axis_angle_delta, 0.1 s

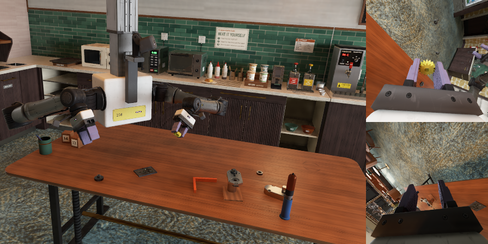R 528 -398 392, 55 15 -82, -79 -21 -57, 47. L 527 23 340, 35 -70 -62, -22 -71 67, 33. Base. Camera 1613 -800 867, -74 58 -33, 60 80 6

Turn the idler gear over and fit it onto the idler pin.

right position: 0.0 0.0 0.0; rotation: -0.47 0.88 -0.10 0.1
left position: -0.1 0.0 0.0; rotation: -0.22 -0.61 0.76 0.1; gripper: 0.0
base: -0.4 0.5 -2.6
